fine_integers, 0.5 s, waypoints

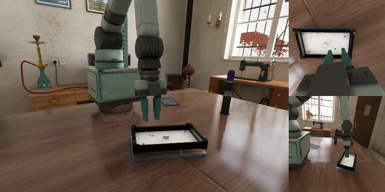R 414 -45 108, 16 -4 -99, -25 -97 -1, 30. Camera 793 -322 307, -81 53 -27, 54 84 2
41439,-4524,10778,30904,-3996,2505,3028

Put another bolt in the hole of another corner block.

33638,10117,10556,30985,2714,-3550,3028
